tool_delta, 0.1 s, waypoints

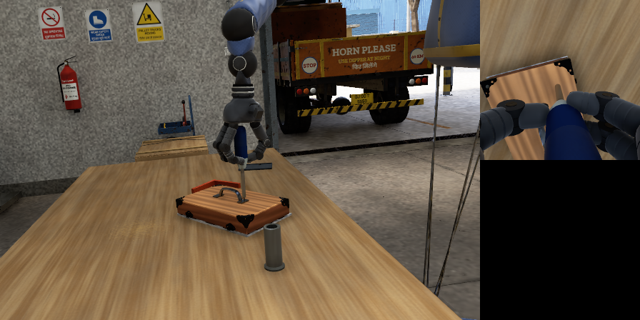R -12 265 1112, -7 100 -3, -88 -8 -47, 17, tips 0 -21 157, 15 15 159, -15 22 159. Base. Camera 1222, -2 23 97, 100 8 0

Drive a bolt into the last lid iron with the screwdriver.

R525514513502499498485t500512494i500496498m500482490 B500500501
